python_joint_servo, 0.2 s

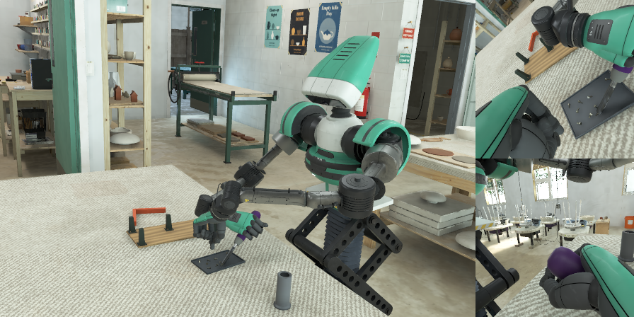R joints 46 17 -48 71 111 -99 -48, 352 15 72, -76 16 -64, -12 92 37, 0, tips 35 62 104, 19 35 72, 5 36 69, -10 32 63, -22 31 60. L joints 81 35 -78 73 104 -62 -52, 578 84 96, 0 1 -100, -15 99 1, 0, tips 21 -44 81, 17 -48 124, 6 -43 74, -10 -40 66, -22 -39 60. Torso joints 228. Base. Camera 1114 1171 686, -47 -84 -25, -88 48 5
right.servo_j([0.811, 0.291, -0.837, 1.245, 1.936, -1.719, -0.837])
right.gripper.move(0.000)
right.move_thumb(0.035, 0.062, 0.104)
right.move_index(0.019, 0.035, 0.072)
right.move_middle(0.005, 0.036, 0.069)
right.move_ring(-0.010, 0.032, 0.063)
right.move_little(-0.022, 0.031, 0.060)
left.servo_j([1.414, 0.603, -1.368, 1.269, 1.821, -1.082, -0.905])
left.gripper.move(0.000)
left.move_thumb(0.021, -0.044, 0.081)
left.move_index(0.017, -0.048, 0.124)
left.move_middle(0.006, -0.043, 0.074)
left.move_ring(-0.010, -0.040, 0.066)
left.move_little(-0.022, -0.039, 0.060)
torso.move(0.228)
base.move(0.000, 0.000, 0.000)

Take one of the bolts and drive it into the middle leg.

right.servo_j([0.853, 0.244, -0.842, 1.148, 1.932, -1.741, -0.854])
right.move_thumb(0.034, 0.065, 0.102)
right.move_index(0.022, 0.045, 0.055)
right.move_middle(0.006, 0.045, 0.056)
right.move_ring(-0.011, 0.043, 0.054)
right.move_little(-0.022, 0.040, 0.048)
left.move_index(0.017, -0.048, 0.125)
